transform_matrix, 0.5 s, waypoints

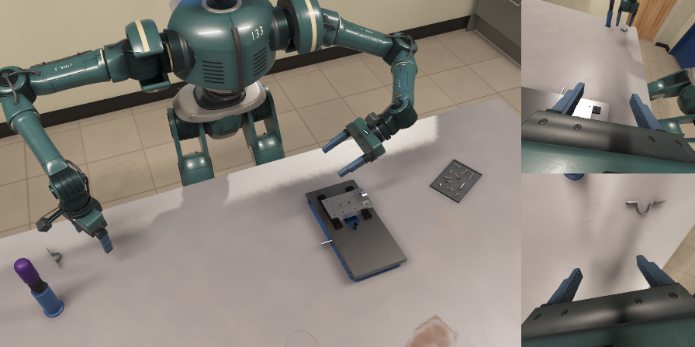R 333 -466 85, 0 1 -100, -84 -54 -1, 98. L 389 176 182, 0 -87 -49, -100 0 0, 82. Base. Camera 1115 -304 1091, -62 23 -75, 36 93 0
right matrix: 0.540 -0.842 0.004 0.333 -0.842 -0.540 0.010 -0.466 -0.007 -0.009 -1.000 0.085; gripper: 0.098
left matrix: 0.000 -1.000 0.004 0.389 -0.494 -0.003 -0.870 0.176 0.870 -0.002 -0.494 0.182; gripper: 0.082
base: 0.000 0.000 0.000

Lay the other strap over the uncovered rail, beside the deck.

right matrix: 0.355 -0.935 0.000 0.305 -0.935 -0.355 0.003 -0.589 -0.003 -0.001 -1.000 0.049
left matrix: 0.000 -1.000 0.001 0.389 -0.495 0.000 -0.869 0.176 0.869 -0.001 -0.495 0.182
